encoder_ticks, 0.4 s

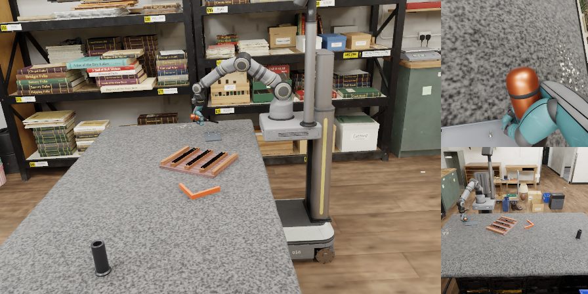R joints -5 45 -24 84 23 52 14, 523 -70 72, -40 39 -83, 65 -51 -56, 0, tips 12 27 101, 17 34 102, 4 36 101. Torso joints 512. Base. Camera 358 2042 743, 3 -93 -36, -100 -1 -6
1989,2559,1772,3004,2310,2635,2209,0,12,27,101,17,34,102,4,36,101,512,0,0,2048

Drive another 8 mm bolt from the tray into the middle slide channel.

2027,2523,1831,3045,2273,2620,1984,0,14,37,98,15,21,95,4,36,101,512,0,0,2048
